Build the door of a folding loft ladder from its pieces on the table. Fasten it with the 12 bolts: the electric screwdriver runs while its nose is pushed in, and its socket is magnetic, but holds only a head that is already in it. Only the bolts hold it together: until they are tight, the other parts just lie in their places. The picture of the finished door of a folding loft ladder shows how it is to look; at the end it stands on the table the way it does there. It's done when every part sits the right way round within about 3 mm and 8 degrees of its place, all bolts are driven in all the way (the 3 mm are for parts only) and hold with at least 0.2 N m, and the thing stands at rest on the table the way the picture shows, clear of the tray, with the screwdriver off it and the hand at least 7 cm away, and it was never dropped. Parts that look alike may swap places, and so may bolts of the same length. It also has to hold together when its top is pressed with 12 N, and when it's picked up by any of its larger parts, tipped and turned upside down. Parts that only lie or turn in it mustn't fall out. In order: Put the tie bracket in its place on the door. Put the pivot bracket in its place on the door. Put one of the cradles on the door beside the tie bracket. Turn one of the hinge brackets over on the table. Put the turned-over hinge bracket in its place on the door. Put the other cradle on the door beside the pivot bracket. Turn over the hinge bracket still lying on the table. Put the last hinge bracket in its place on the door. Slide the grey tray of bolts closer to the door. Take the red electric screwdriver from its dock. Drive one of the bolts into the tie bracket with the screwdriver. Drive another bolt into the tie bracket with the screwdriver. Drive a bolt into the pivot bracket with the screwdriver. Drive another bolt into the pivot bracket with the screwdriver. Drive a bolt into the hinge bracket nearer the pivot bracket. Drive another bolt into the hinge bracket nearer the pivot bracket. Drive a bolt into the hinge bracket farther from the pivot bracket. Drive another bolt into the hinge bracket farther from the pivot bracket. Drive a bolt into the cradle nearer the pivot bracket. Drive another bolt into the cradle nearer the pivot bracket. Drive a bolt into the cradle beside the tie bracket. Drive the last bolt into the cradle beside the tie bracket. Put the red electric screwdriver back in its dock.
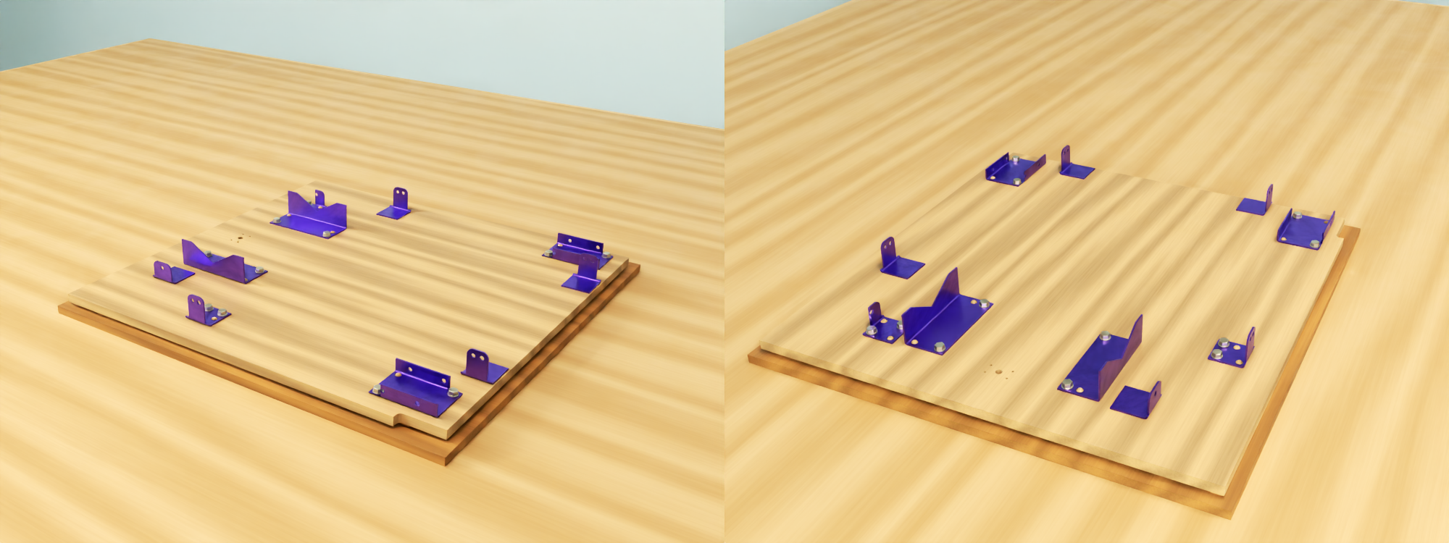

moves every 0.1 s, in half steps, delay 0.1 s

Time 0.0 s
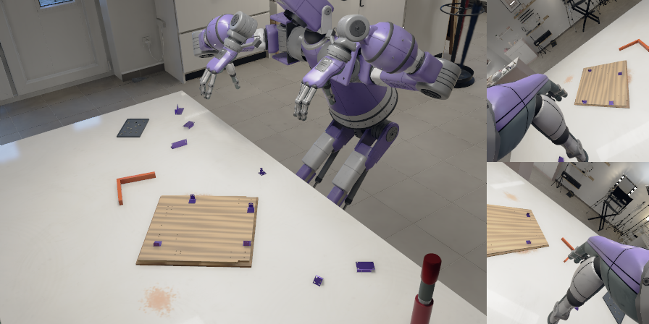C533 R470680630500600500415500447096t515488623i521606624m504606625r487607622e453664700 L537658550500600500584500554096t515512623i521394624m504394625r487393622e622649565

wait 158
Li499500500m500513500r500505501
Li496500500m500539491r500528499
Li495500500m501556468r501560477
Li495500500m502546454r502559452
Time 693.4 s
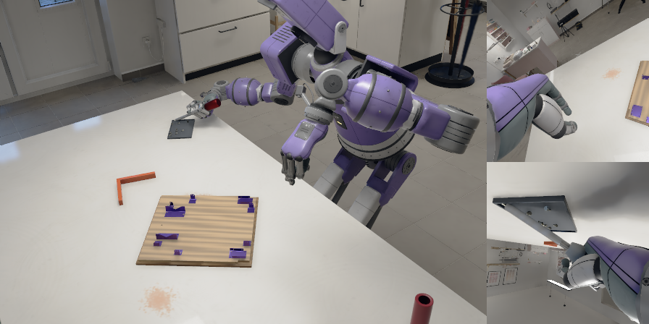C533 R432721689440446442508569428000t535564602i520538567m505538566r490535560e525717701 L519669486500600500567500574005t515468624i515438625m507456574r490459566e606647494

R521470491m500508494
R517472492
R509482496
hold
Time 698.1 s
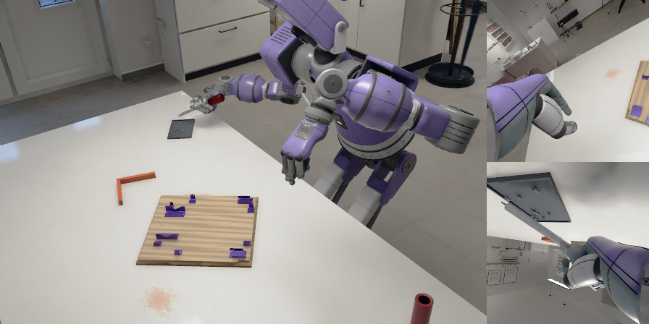C533 R436715688439446442508569428000t535564602i520538567m505538566r490536560e531716702 L519669486500600500567500574005t515468624i515438625m507456574r490459566e606647494

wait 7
Ri501506491
hold
hold
hold
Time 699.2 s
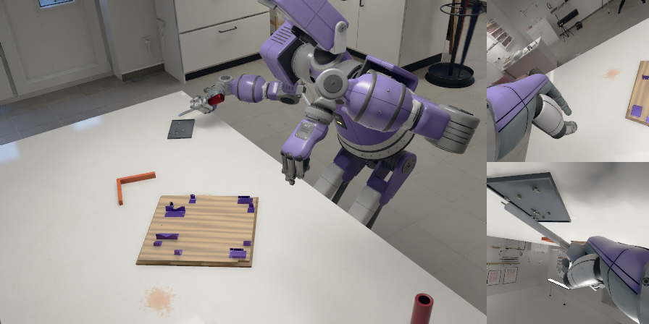C533 R436715688439446442508569428000t535564602i520538567m505538566r490536560e531716702 L519669486500600500567500574005t515468624i515438625m507456574r490459566e606647494

hold
hold
Rm501508494
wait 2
R499498496500500498500m500508494
R499492486499498496500
R500486473499498494500
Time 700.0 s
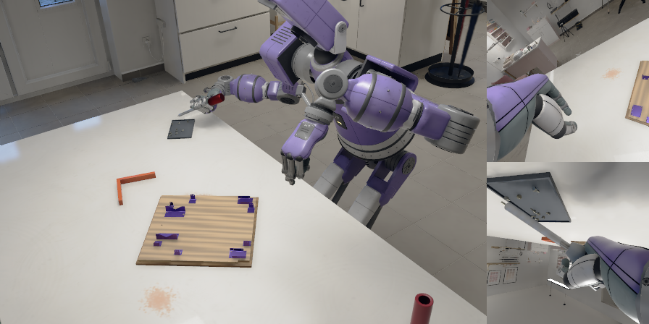C533 R436715688439446442508568427000t535564602i520538567m506538566r490536560e531716702 L519669486500600500567500574005t515468624i515438625m507456574r490459566e606647494

R501478451498496492500
R500472430497496488500i500507492m499508494e516512490
R501466414494494485500
R502462401494492483500
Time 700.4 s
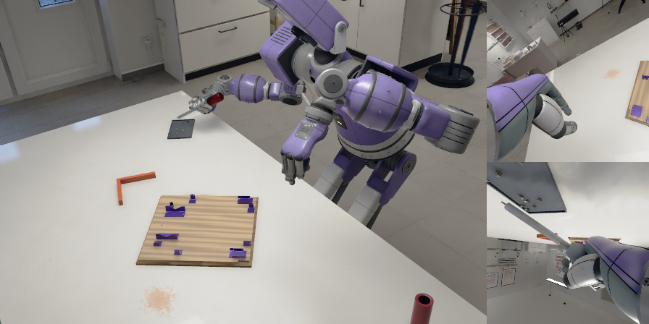C533 R436711678438448442513567426000t535564602i520538567m506538566r490536560e534718701 L519669486500600500567500574005t515468624i515438625m507456574r490459566e606647494

R502464393495490481500
R500468393495492481500
R499470389495492481500
R500472387496492482500
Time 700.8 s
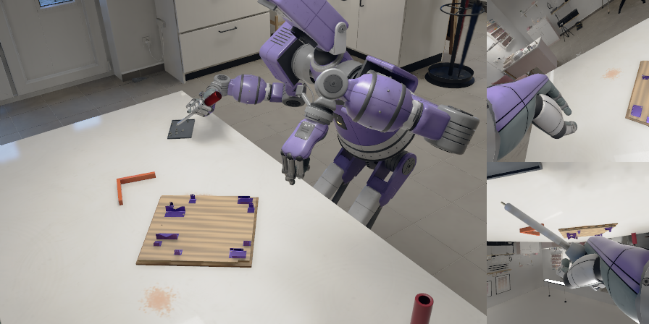C533 R436704657435453441525561425000t535564602i520538567m505538566r490536560e535718700 L519669486500600500567500574005t515468624i515438625m507456574r490459566e606647494

R499474387495490481500
R498478394495492481500
R497482390497492480500
R499484387497492480500
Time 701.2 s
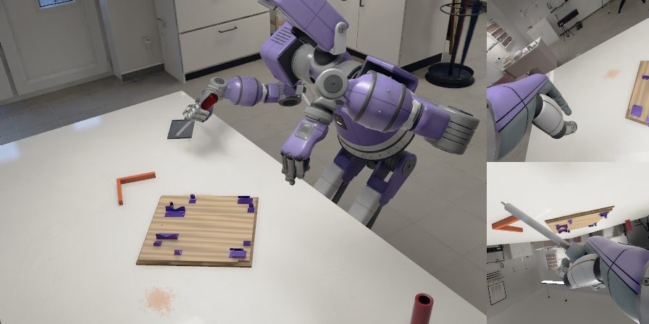C533 R435699633433459439537554424000t535564602i520538567m505538566r490536560e529718701 L519669486500600500567500574005t515468624i515438625m507456574r490459566e606647494

R500482387497490480500
R500480385497490480500m500508494e419486494
R497484388500492482500
R495488390500492482500
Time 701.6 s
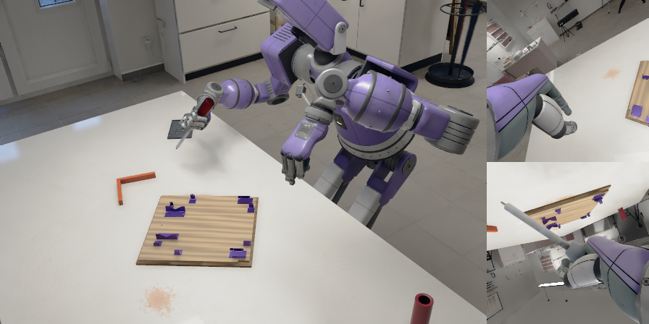C533 R435696609432466436548546425000t535564602i520538567m505538566r490536560e515716700 L519669486500600500567500574005t515468624i515438625m507456574r490459566e606647494

R495492388499492480500i501506492
R495496388499492480500
R496498386499492480500
R495498390499492480500e430510420
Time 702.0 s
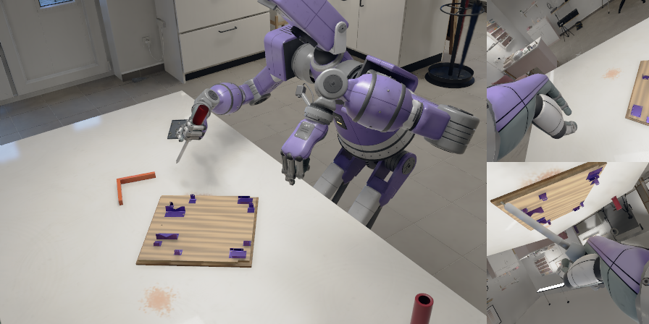C533 R434694586431473432557537427000t535564602i520538567m505538566r490536560e495712694 L519669486500600500567500574005t515468624i515438625m507456574r490459566e606647494

R493496391502490481500
R492496393502490481500
R491498391502492481500
R493502389502492481500
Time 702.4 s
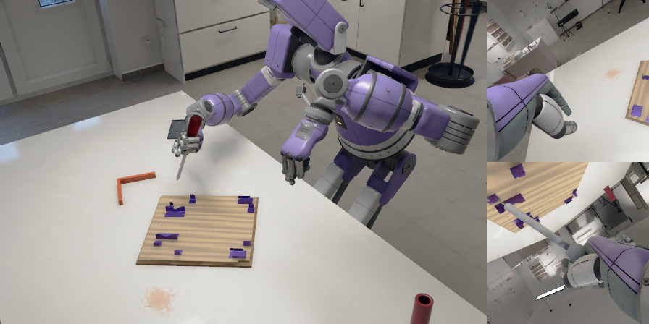C533 R433693562433481428566528430000t535564602i520538567m505538566r490536560e483715675 L519669486500600500567500574005t515468624i515438625m507456574r490459566e606647494

R493504389502492481500
R491506391502492481500
R492510387502492481500
R493512389502492481500
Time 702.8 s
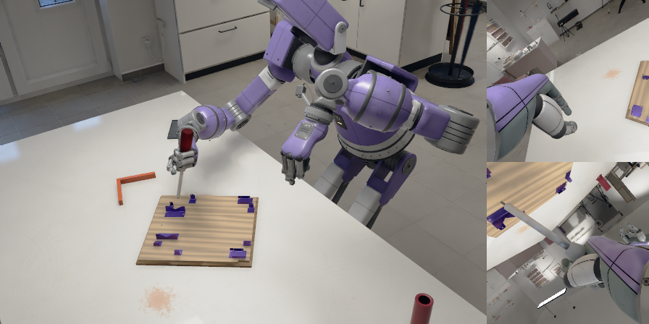C533 R432694539435489425573519434000t535564602i520538567m505538566r490536560e477716653 L519669486500600500567500574005t515468624i515438625m507456574r490459566e606647494

R493514389502492481500
R493518391502494481500
R495520400504494483500e492460412
R496522411505494485500
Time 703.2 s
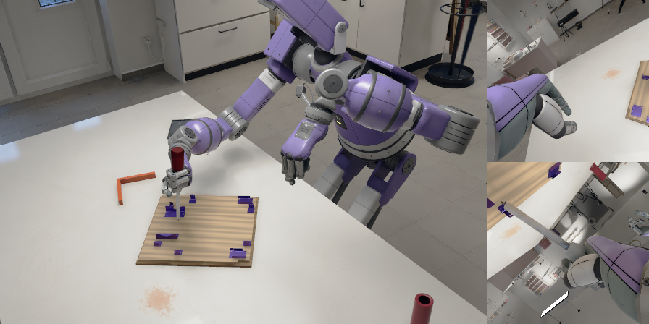C533 R431698516438497421578509438000t535564602i520538567m505538566r490536560e476712630 L519669486500600500567500574005t515468624i515438625m507456574r490459566e606647494

R494526430504496489500
R497530449502496491500
R497528470
R498524484
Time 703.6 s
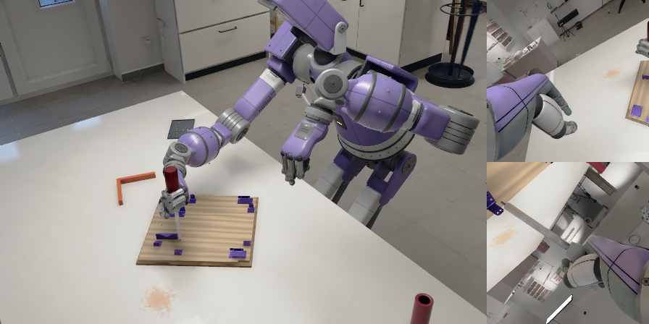C533 R431703500441503419581503442000t535564602i520538567m505538566r490536560e477706615 L519669486500600500567500574005t515468624i515438625m507456574r490459566e606647494

R501520494501500498500
R500510498
hold
hold
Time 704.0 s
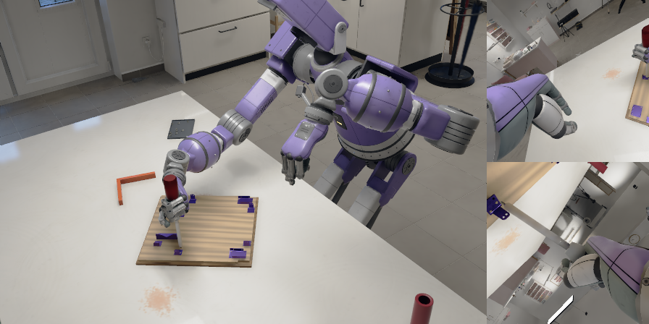C533 R431707498442504419581502442000t535564602i520538567m505538566r490536560e479705612 L519669486500600500567500574005t515468624i515438625m507456574r490459566e606647494

R500500500
R500500500502500500500
hold
hold
hold
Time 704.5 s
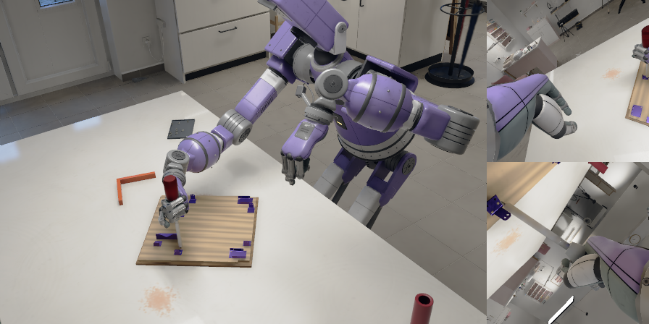C533 R430708498442504419581503442000t535564602i520538567m505538566r490536560e479705612 L519669486500600500567500574005t515468624i515438625m507456574r490459566e606647494

Rm501508494
hold
hold
hold
hold
Rm499508494
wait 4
Rm500508495
R500502498
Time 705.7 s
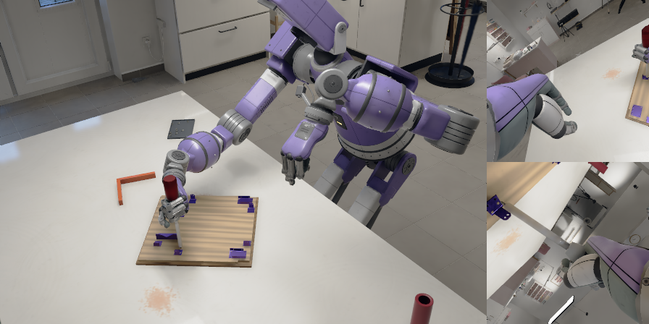C533 R430708498442504419581503442000t535564602i520539566m505538566r490536559e479705612 L519669486500600500567500574005t515468624i515438625m507456574r490459566e606647494

R500506498502500500500
R500506498
R498506500
R498506500
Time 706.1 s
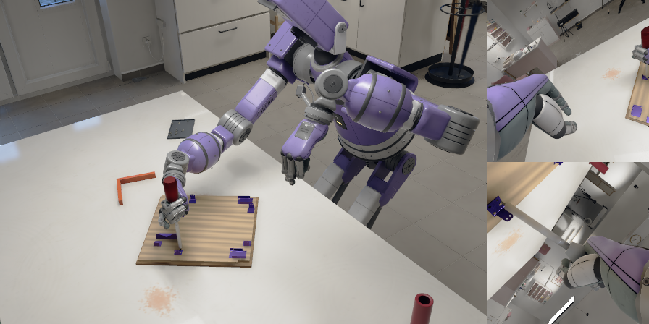C533 R430709498442505419581503442000t535564602i520539567m506538566r490536560e479705612 L519669486500600500567500574005t515468624i515438625m507456574r490459566e606647494

R500506500
hold
R500502498
R500502498
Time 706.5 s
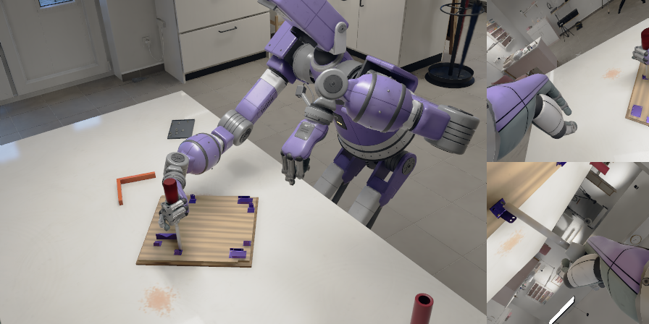C533 R430710498442505419581503442000t535564602i520539567m506538566r490536560e479705611 L519669486500600500567500574005t515468624i515438625m507456574r490459566e606647494

R500502498
R500502500m500508494
hold
hold
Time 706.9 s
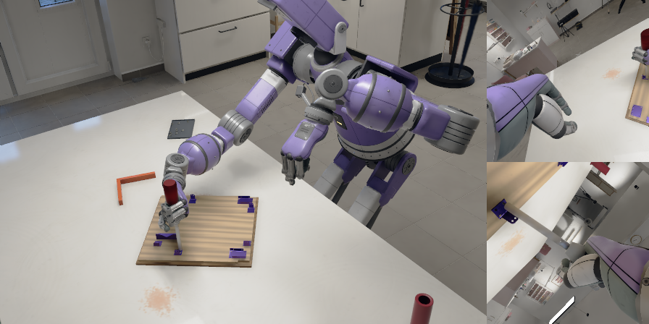C533 R430711498442505419581503442000t535564602i520539566m506538566r490536560e479705611 L519669486500600500567500574005t515468624i515438625m507456574r490459566e606647494

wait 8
R500502500r499508495
R500512500
R502520500i500506492
R500526500
R500522500
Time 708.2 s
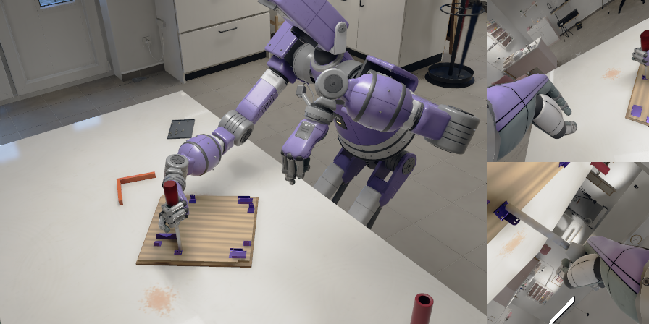C533 R430712497442505419581503442000t535564602i520538566m506538566r490536560e480705610 L519669486500600500567500574005t515468624i515438625m507456574r490459566e606647494

hold
R500516502r499508494
hold
hold
